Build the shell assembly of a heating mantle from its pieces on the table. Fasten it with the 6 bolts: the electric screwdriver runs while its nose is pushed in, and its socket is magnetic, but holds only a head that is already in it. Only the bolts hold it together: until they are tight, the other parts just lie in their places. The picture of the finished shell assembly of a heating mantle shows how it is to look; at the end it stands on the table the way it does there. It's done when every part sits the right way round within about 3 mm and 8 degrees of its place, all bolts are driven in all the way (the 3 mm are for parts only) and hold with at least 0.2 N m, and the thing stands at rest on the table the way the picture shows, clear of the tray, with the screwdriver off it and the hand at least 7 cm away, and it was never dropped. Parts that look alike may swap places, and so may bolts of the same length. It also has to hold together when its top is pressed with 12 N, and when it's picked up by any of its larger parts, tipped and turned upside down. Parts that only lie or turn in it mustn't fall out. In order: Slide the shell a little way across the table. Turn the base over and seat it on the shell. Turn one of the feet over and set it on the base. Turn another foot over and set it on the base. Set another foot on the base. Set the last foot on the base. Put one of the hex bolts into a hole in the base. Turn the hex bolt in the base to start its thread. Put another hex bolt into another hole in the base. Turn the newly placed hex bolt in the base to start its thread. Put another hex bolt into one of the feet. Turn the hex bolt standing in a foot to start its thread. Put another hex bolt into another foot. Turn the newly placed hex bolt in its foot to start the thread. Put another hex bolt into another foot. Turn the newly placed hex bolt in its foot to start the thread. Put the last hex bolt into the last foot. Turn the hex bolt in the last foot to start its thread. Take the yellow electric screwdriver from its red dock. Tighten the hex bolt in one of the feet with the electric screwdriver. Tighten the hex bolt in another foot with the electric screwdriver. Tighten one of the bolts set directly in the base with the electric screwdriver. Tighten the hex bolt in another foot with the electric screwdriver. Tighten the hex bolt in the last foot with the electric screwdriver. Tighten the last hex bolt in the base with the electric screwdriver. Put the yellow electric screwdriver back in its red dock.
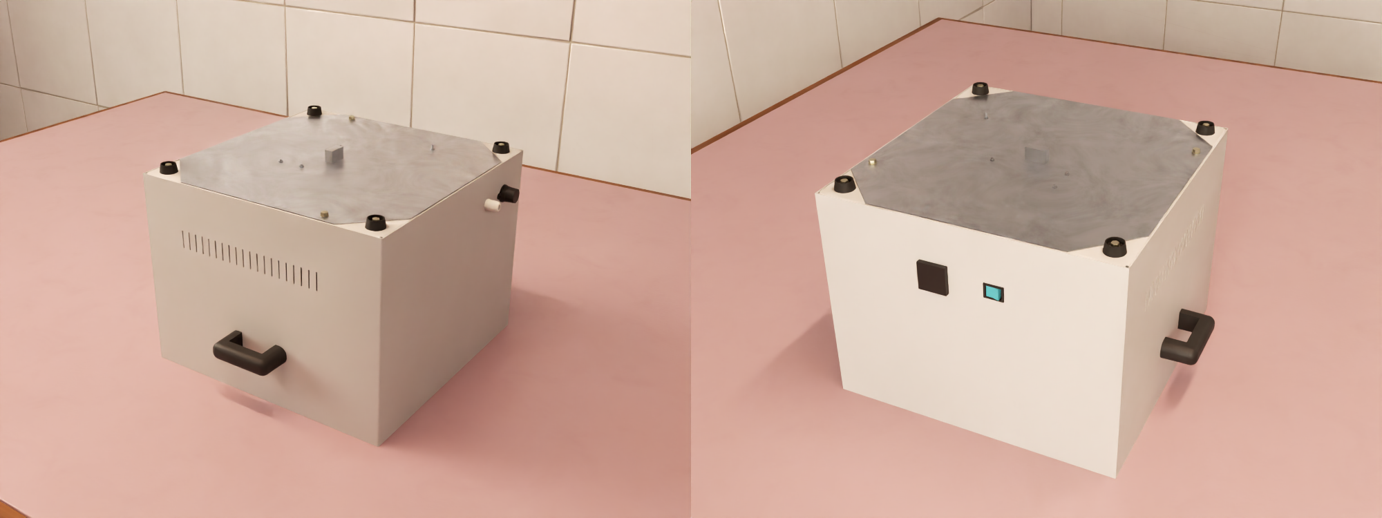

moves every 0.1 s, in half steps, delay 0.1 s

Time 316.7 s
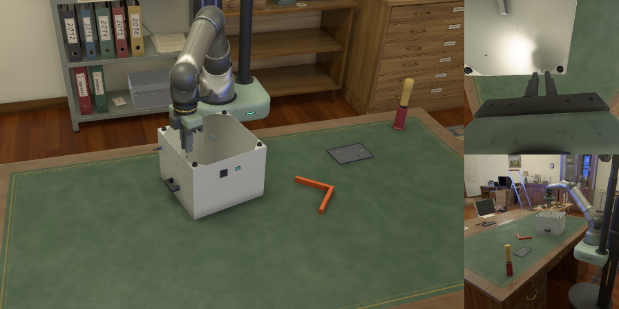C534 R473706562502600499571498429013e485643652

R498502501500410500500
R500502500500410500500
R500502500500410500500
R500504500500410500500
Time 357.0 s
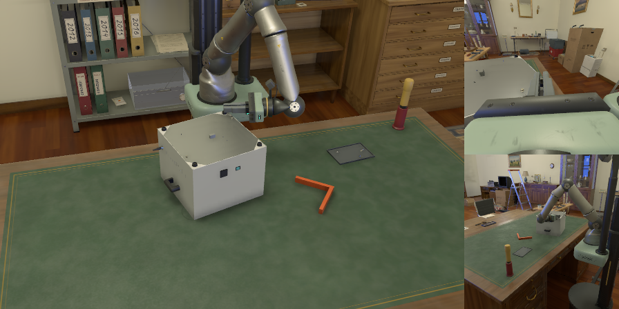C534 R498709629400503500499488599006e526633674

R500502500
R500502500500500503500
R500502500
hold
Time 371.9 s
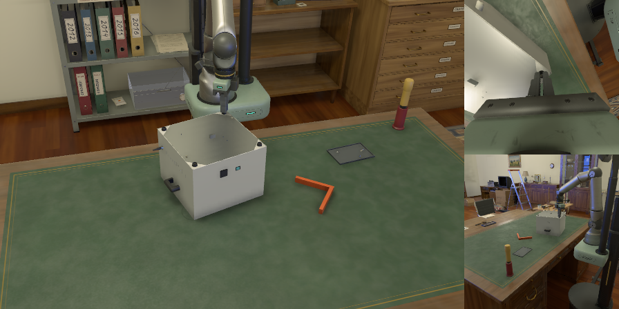C534 R499711629500600502534499594005e491612709

R500504500500594500500
R500504500500594500500
R500504500500594500500
R500504500500594500500
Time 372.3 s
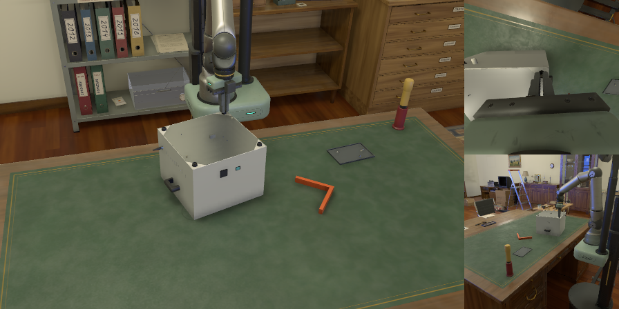C534 R499711629501600501587498549005e491612709

R500502500500594500500
R500502500502596499500
R500502500502596499500
R500502500500594500500
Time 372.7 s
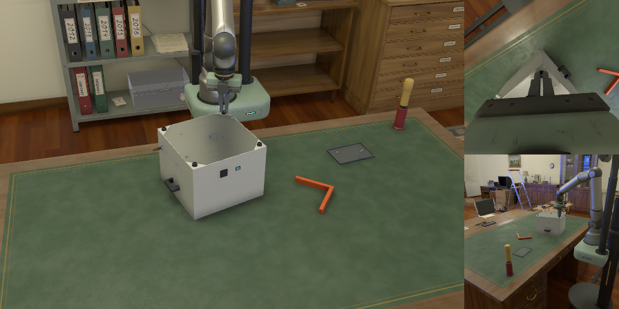C534 R499711629502600501598498480005e491612709

R500502500500594500500
R500502500500594500500
R500502500500594500500
R500502500500594500500
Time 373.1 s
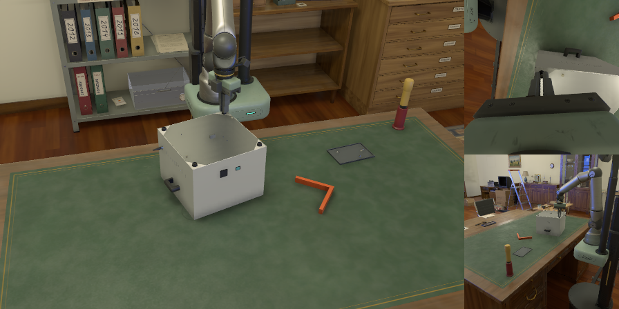C534 R499711628502600500561499421005e491612710

R500502500500592500500
R500502500500592500500
R500502500500594500500
R500502500500594500500
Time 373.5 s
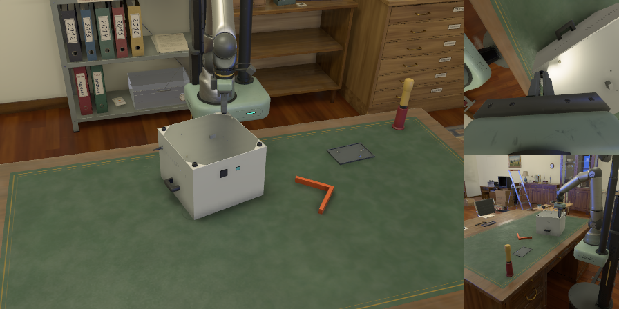C534 R498711628501600499486499401005e492612709

R500502500500594500500
R500502500500594500500
R500502500500594500500
R500502500500594500500
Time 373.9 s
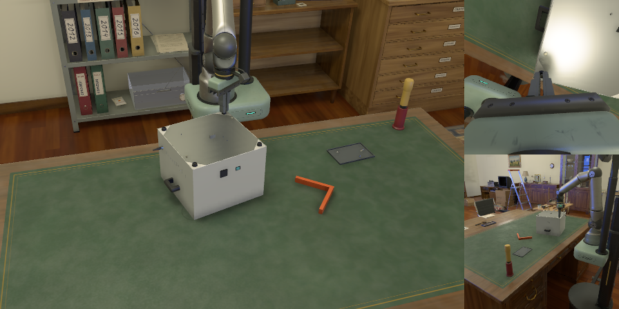C534 R498711629500600499431499428005e492612709

R500502500500576500500
R500502500500538500500
hold
R500502500498502501500
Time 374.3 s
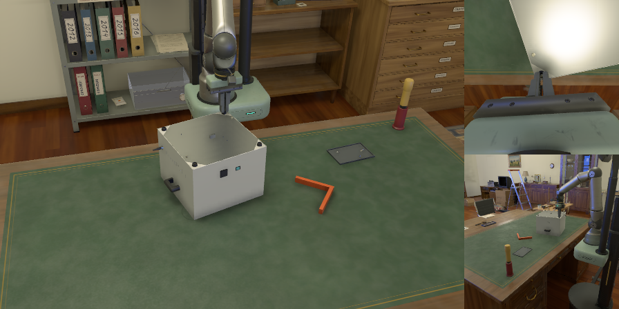C534 R498711629500600499407499463005e492612709

hold
hold
hold
R500502500500500500490
R500498500
